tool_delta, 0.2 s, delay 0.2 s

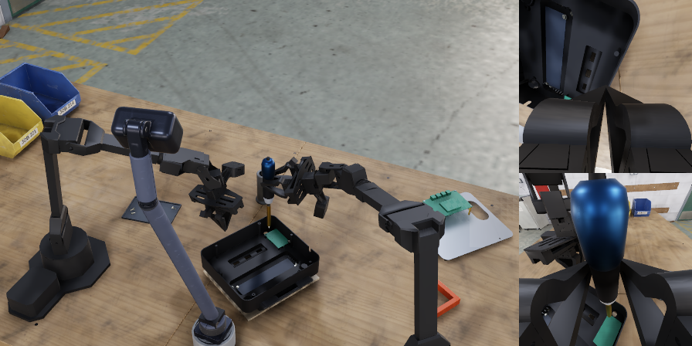R 2 1052 1266, -89 33 32, 34 0 94, 29. L -107 1162 1223, 23 97 -3, -79 20 58, 0. Camera 1282, -1 63 78, 100 2 0

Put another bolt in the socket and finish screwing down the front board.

R490499506500500501495 L505507516497494506500
